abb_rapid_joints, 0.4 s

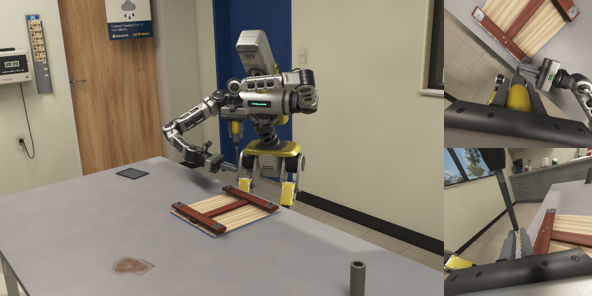R joints 55 44 -74 95 -37 41 -86, 441 -10 875, 0 97 -23, 100 0 1, 11. L joints 120 11 -104 82 -60 87 67, 440 2 1027, 0 -1 -100, 0 -100 1, 34. Torso joints 341. Base. Camera 2179 682 1529, -88 -38 -29, -38 92 -5
T_ROB_R: MoveAbsJ [55.2,43.9,-74.4,94.5,-37.3,40.9,-86.0], vmax, fine, tool0;
T_ROB_R: g_MoveTo 10.8;
T_ROB_L: MoveAbsJ [120.0,11.2,-103.7,82.0,-60.0,87.4,66.6], vmax, fine, tool0;
T_ROB_L: g_MoveTo 34.2;
Set_torso [340.9];
Set_base [0.0,0.0,0.0];

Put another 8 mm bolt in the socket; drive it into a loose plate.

T_ROB_R: MoveAbsJ [56.5,50.0,-74.8,96.7,-36.6,44.1,-81.6], vmax, fine, tool0;
T_ROB_L: MoveAbsJ [120.1,11.2,-103.7,82.1,-60.1,87.3,66.7], vmax, fine, tool0;
T_ROB_L: g_MoveTo 0.0;
